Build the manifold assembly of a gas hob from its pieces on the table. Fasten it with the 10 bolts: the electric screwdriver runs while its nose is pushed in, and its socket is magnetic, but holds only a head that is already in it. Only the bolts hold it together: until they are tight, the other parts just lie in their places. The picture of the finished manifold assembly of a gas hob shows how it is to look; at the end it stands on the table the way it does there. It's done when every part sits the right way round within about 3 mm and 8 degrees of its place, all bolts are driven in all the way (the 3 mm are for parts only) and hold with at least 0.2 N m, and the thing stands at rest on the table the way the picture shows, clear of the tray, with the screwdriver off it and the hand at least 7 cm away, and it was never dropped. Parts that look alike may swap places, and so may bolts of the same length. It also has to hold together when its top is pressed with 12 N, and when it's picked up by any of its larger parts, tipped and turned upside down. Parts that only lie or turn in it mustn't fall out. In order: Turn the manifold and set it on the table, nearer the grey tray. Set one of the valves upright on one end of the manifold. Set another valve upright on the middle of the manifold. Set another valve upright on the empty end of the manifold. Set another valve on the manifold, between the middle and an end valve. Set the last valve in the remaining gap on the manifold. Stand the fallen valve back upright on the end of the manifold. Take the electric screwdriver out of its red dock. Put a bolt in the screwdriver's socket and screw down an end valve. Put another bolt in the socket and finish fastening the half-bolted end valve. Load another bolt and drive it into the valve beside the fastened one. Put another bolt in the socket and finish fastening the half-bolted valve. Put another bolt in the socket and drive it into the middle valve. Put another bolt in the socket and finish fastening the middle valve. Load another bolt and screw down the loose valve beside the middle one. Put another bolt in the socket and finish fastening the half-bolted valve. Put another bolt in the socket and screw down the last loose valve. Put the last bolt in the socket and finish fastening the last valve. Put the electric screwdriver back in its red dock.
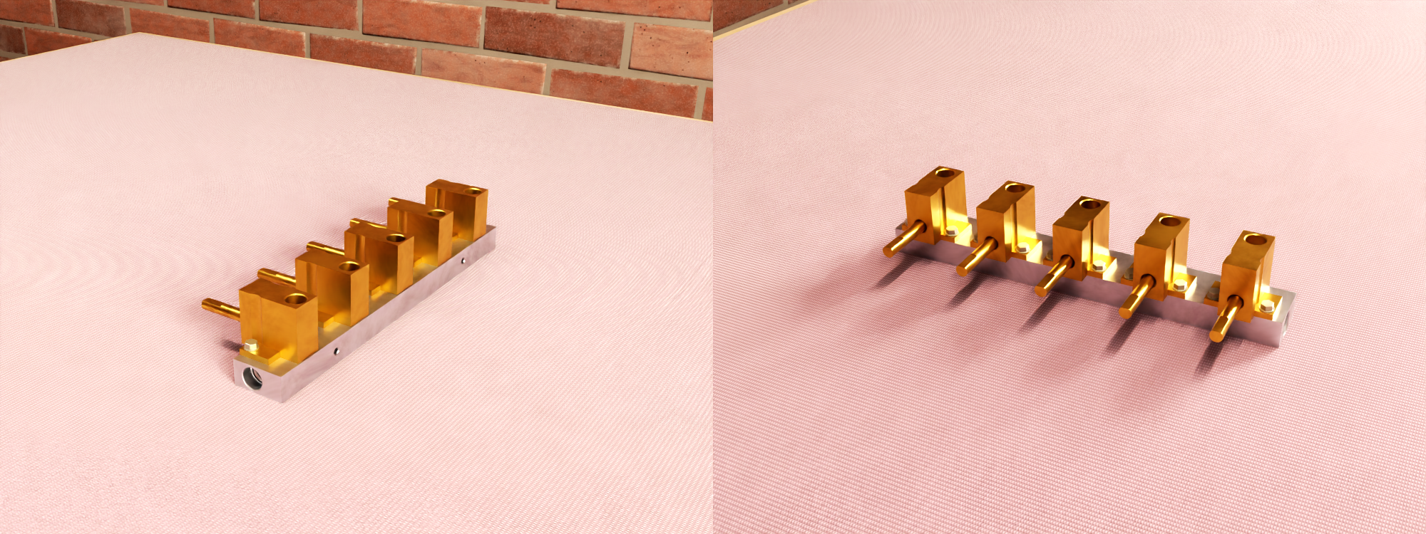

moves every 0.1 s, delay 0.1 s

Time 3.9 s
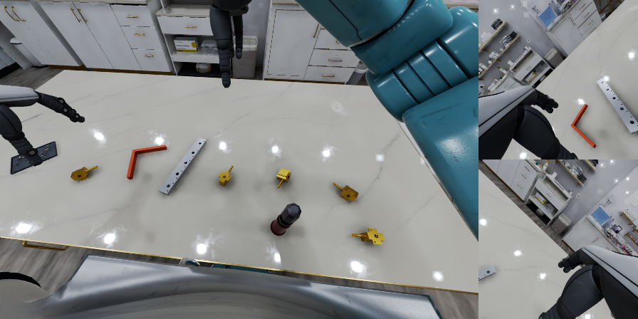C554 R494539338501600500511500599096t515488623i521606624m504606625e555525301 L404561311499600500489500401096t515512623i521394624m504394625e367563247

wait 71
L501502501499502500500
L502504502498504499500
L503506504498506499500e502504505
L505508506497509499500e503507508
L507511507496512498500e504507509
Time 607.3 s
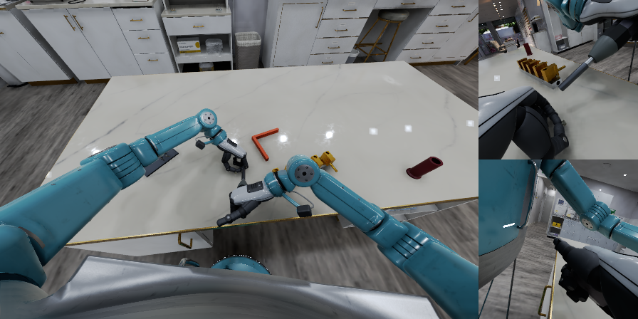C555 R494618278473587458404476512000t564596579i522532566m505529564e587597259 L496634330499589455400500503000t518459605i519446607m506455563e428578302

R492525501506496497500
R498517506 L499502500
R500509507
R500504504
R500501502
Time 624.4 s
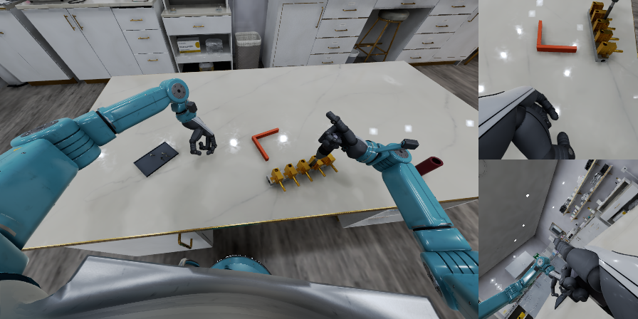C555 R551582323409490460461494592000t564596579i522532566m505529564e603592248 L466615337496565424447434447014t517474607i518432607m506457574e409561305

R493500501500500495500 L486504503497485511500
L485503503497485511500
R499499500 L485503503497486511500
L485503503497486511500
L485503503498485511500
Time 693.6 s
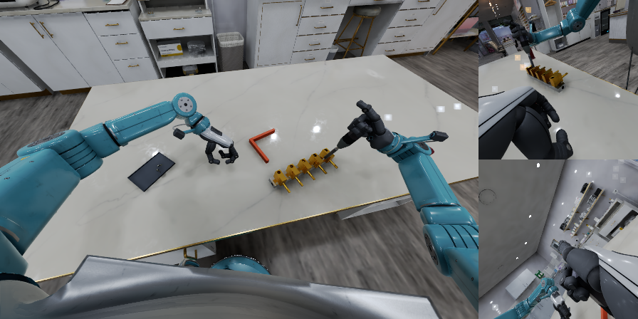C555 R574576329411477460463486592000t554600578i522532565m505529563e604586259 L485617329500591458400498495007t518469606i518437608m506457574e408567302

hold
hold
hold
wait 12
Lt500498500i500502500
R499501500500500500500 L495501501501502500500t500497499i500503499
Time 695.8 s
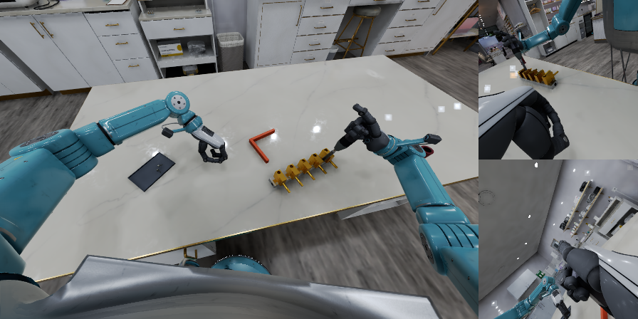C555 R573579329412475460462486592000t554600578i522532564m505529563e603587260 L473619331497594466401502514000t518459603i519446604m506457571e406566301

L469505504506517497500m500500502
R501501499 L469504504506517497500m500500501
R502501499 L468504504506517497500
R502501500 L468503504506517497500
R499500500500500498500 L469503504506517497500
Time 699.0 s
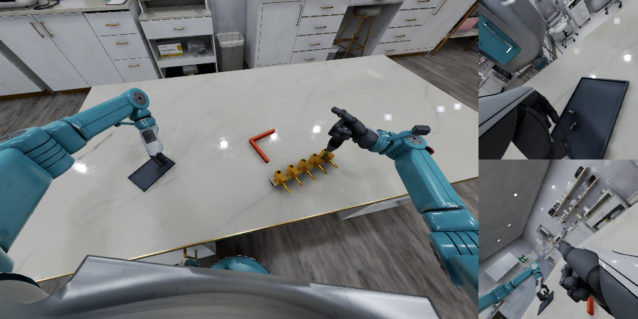C555 R562582330408496460460497592000t554600578i522532564m505529563e606586256 L425627340500600501451499587003t517466606i518440608m506457574e398562299

R500503500 L494511496500501501500
R500503500 L494512496500502501500
R500503500 L496511497
R500504499 L498508499
R499505499 L499506500
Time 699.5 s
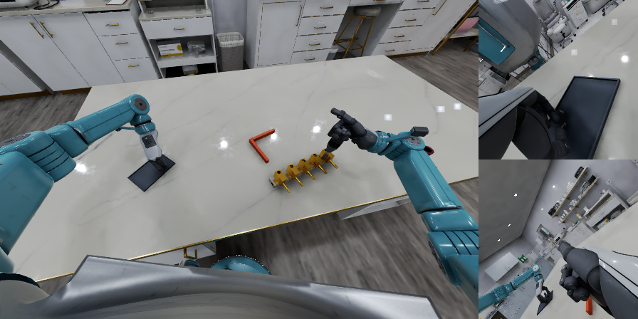C554 R562584330408497460461497592000t554600578i522532564m505529563e605587256 L422633339499600501452499588003t517466606i518440608m506457574e399564298

R500505499 L500504501
R500505500
R500506500
R499506500
R499507499
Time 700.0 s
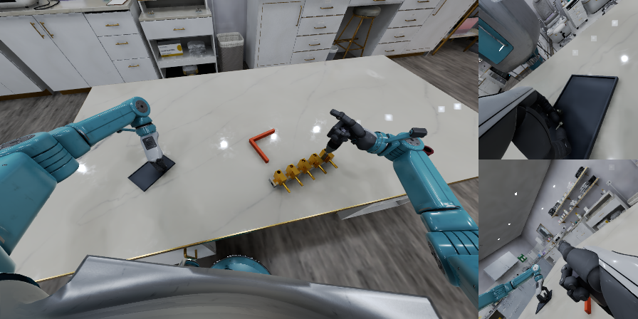C554 R562585330408498460460497592000t554600578i522532564m505529563e605587256 L422633339499600500452499588003t517466606i518440607m506457574e399565299

R499507500 Li499499501
R499507500
R500508499
hold
hold
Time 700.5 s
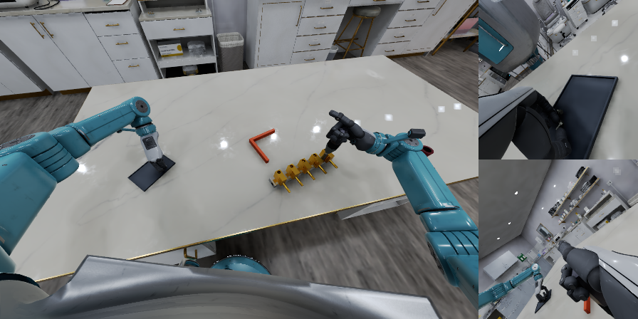C554 R561585329408499460460496592000t554600578i522532564m505529563e605587256 L422633339499600500452499588003t517466606i518440607m506457574e399565299

hold
hold
hold
Li499498501
hold
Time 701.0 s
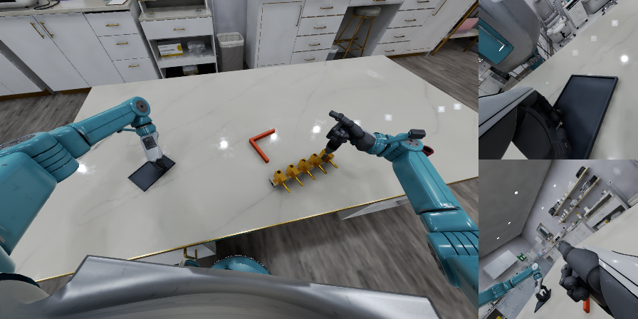C554 R561586329408499460460496592000t554600578i522532564m505529563e605587256 L422633339499600500452499588003t517466606i518440607m506457574e399565299

hold
L500502500
L501503500i499499502
Lt500498500i500502501
Li500501500
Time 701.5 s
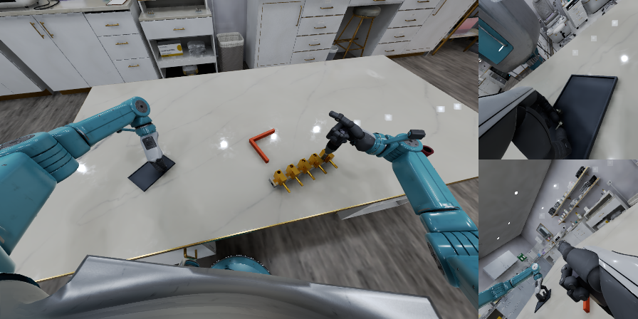C554 R561586329408499460460496592000t554600578i522532564m505529563e605587256 L422633339499600500452499588003t517466606i518440607m506457574e399565299

L500503501t501496499i501503499m500500498
Lt501495497i501504498m500500497
Lt501496498m500500497
Lt500497499m500500497
Li500502500m500500497
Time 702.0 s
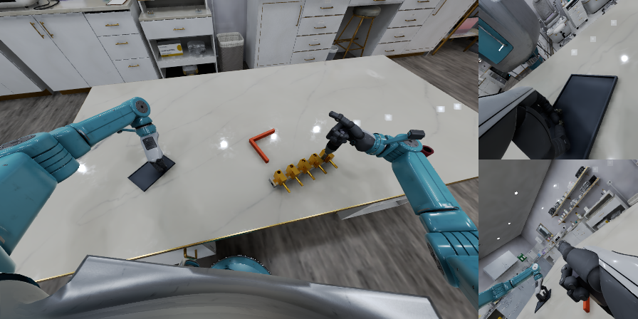C554 R561586329408498460460496592000t554600578i522532564m505529563e605587256 L422634339499600500452499588000t518461604i519444605m506457571e399565298

L500502501t500498500m500500497
Rt503499501 L500503501i500502500m500500497
Rt506498501 Lt500499500i500501501m500500497
R500505500498500501500t508497502 Lt500500501i500500502m500500497
Rt508497501 Lt500498500i500502501m500499498
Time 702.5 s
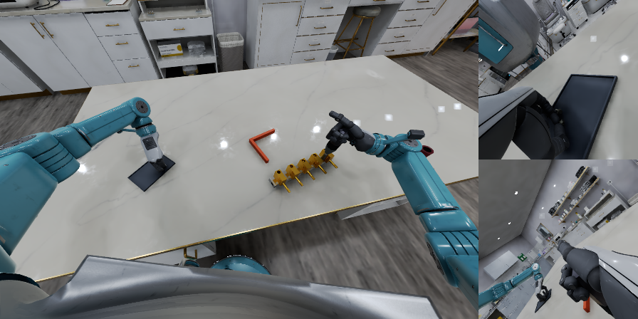C554 R561586329408498460460496592000t558598579i522532564m505529563e605587256 L422634339499600500452499588000t518460605i519445605m507457566e399565299

Lt500497499i500502500m500499498
R500504500 Li500503500
Lm500499498
hold
L500503501
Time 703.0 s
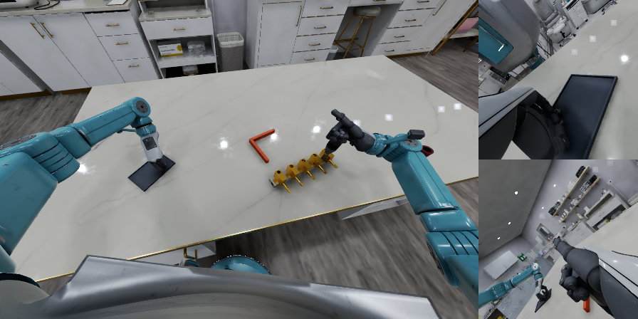C554 R561586329408498460460496592000t565596580i522532564m505529563e605587256 L422634339499600500452499588000t518460605i519445606m507455563e399565299

Lt500496498
hold
Le509523493
hold
L500503499i500504499
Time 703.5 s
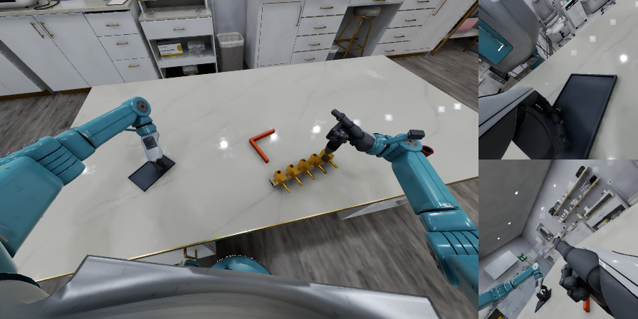C554 R561586329408498460460496592000t565596580i522532564m505529563e605587256 L422634339499600501452499588000t518460605i519445606m507455562e401570297

Lt501493497i501506498m500500501
L500502499t501489494i502510495
L499500499t501488493i502510494
L499497500t501487493i502511494
L500493501t502489494i502510494
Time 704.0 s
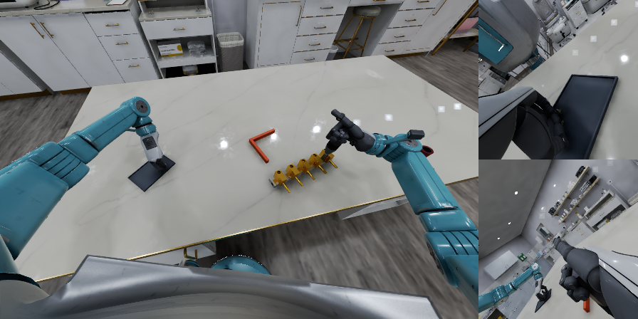C554 R561586329408498460460496592000t565596580i522532564m505529563e605587256 L422633339499600501452499588000t518459605i520446607m507455563e401570297

L501488501i502511494
L501487500t502489493i502512492e494492500
L500489500m500500499
L499492500
hold
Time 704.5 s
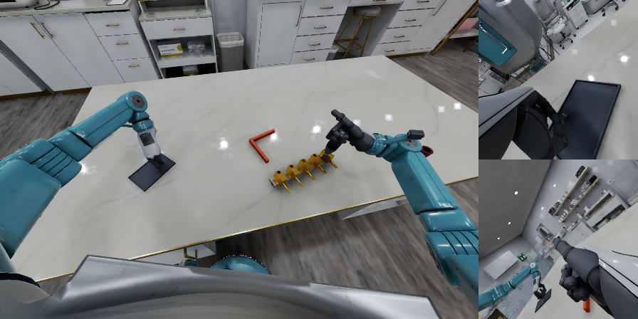C554 R561586329408498460460497592000t565596580i522532564m505529563e605587256 L422628339499600501452499588000t518459605i519446607m507455563e398568296

hold
hold
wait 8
L502500500
R500503500 L505500500499498500500
R500501499 L511501500498495501500
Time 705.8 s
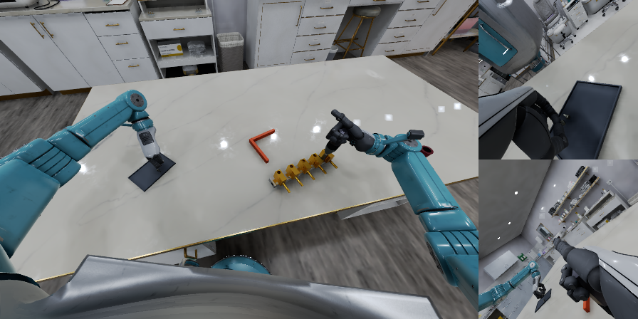C554 R561586329408498460460497592000t565596580i522532564m505529563e605587256 L423628339499600500451499587000t518459605i519446607m507455562e399568297

R499497498499500500500 L520501499496492502500
R500493498 L528501498495489503500t502489494e509503505
R500486498500500500500 L536501497494486503500
R499478498501500499500e509493497 L539501495494484504500
R495476495503498498500 L542502494493483504500
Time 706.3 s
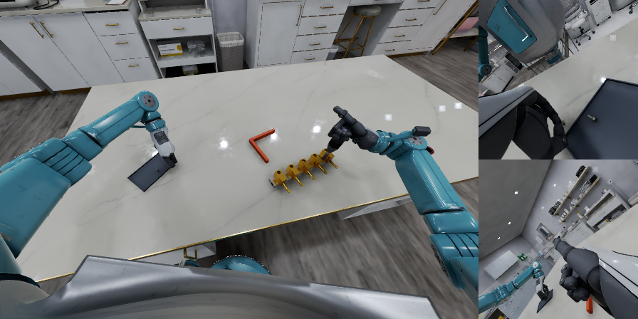C555 R561580328408499460460497592000t565596579i522532564m505529563e607586255 L438628337494599491434503575000t518459605i519446607m507455562e404570298

R489478491505496497500 L541502496493483503500
R481481487508494495500 L541502498493483503500
R476485483511493494500 L540502498493483504500
R472491480513491493500 L541502497493484504500
R471497480514490493500 L541502497494484503500
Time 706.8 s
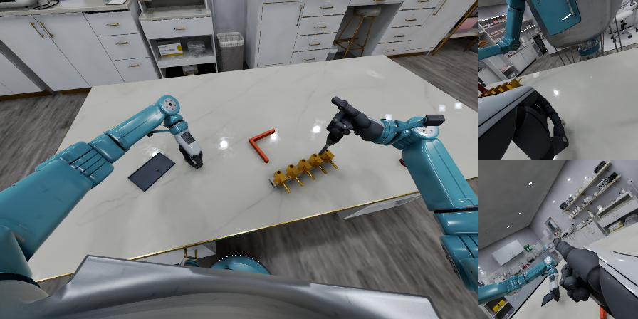C554 R551572321414514451449487585000t565596579i522532564m505529563e608584254 L460629334492597476414506550000t518459605i519446607m507455562e413575300

R469501479515490493500 L539503498494483503500
R467505477514490492500 L538504498494483504500
R467509476514490492500e497503500 L538505496493483504500e514505502
R468511476514490492500 L538505494493484503500
R468513476515490492500 L537504494494484503500
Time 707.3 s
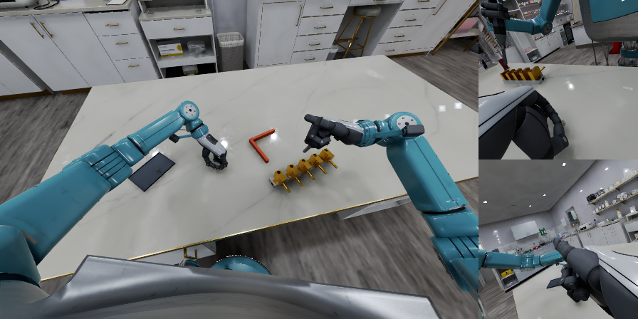C555 R534577308428538442432475569000t565596579i522533564m505529563e606586255 L480631332495592462402503522000t518459605i519446607m507455562e422578301

R467514476515490492500 L534505494495485503500i503512491
R467516476514491493500 L527505495496488502500
R467518476514491493500 L519506496497492502500
R468521476515490492500 L510506498498496501500
R468523475515490492500 L503506499499498500500
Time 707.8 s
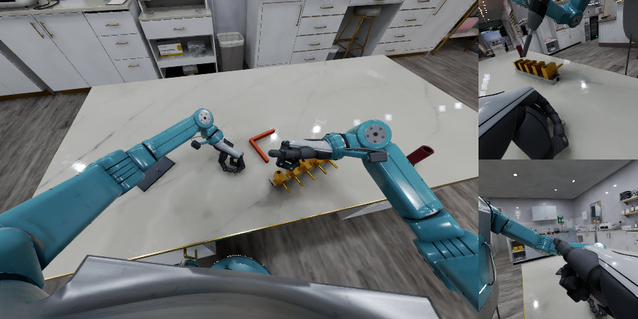C554 R517587296445561443418471548000t565596579i522533564m505529563e601590256 L493633329498589455400500503000t518459605i519446607m507455562e427581300

R468524475515490492500 L500505500
R468526475514491493500 L500503500
R470530477514491493500
R471533478514491493500
R472535479513491493500
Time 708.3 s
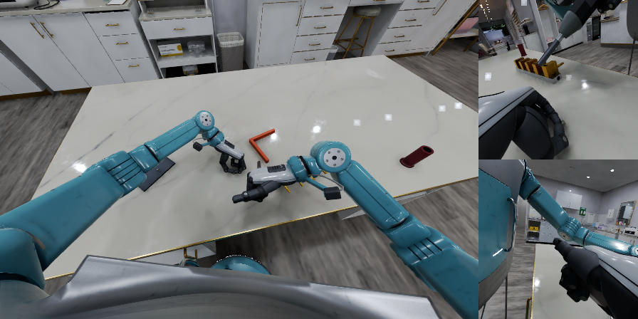C554 R502604283463580453407473526000t565596579i522533564m505529563e593595258 L494634329499589455400500502000t518459605i519446607m507455562e427581300

R474536480512492494500
R477536483512493494500
R481534486511494495500
R484530493508495496500
R489525499506497498500
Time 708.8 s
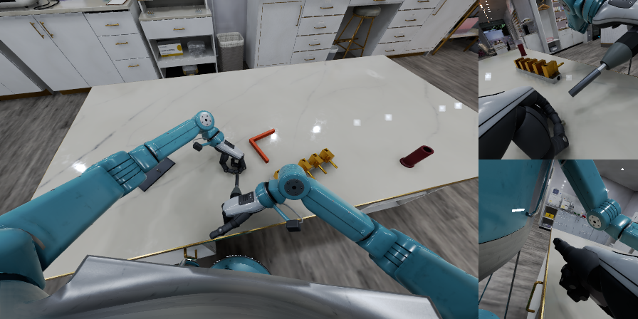C554 R490623276477590464403479509000t565596579i522533564m505529563e584600257 L494634329499589455400500502000t518459605i519446607m507455562e427581300

R494518505
R498512507502500499500
R500507506
R500504504501500500500
Lt502490495
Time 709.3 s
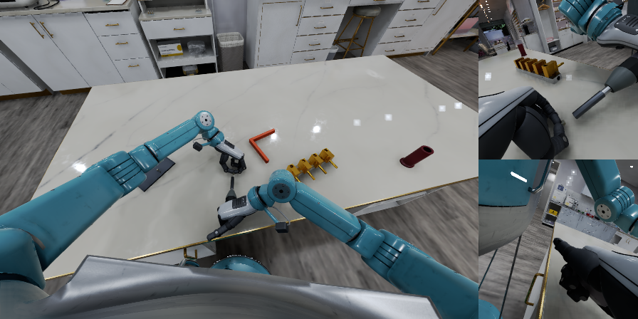C554 R489630278479592466402480508000t565596579i522533564m505529563e582601257 L494634329499589455400500502000t518459605i519446607m507455562e427581300

hold
R501499500502500500500
R501499500
hold
hold
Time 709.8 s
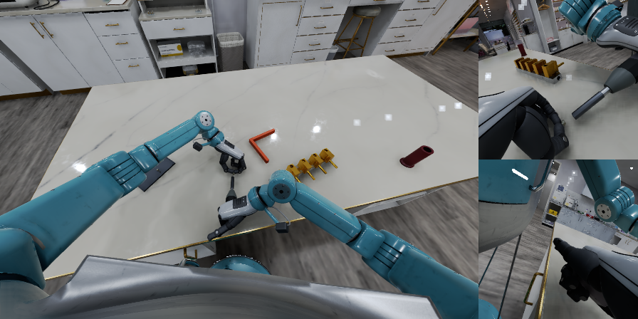C554 R489630278478592467402480508000t565596579i522533564m505529563e582601257 L494634329499589455400500502000t518459605i519446607m507455562e427581299

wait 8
R500499501
R500500502
R501502504502500500500
R501504506503500500500
R501505508503500500500
R501504508
R501503507502500500500 L499501500
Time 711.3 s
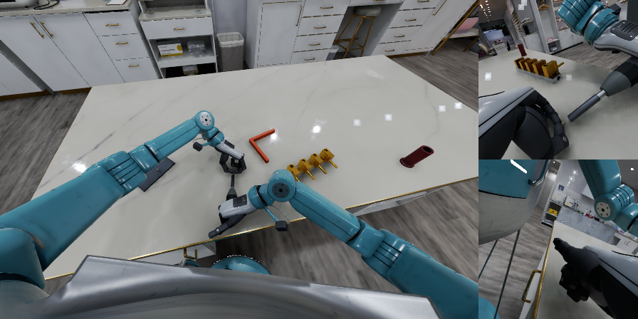C554 R489632281478593469402479507000t565596579i522533564m505529563e582601257 L494634329499589455400500502000t518459605i519446607m507455562e427581299

R500502506 Li503512491
R500502505
R500502506 L500502499
R501502507 L500502499
R501502507 L500501499t501490495
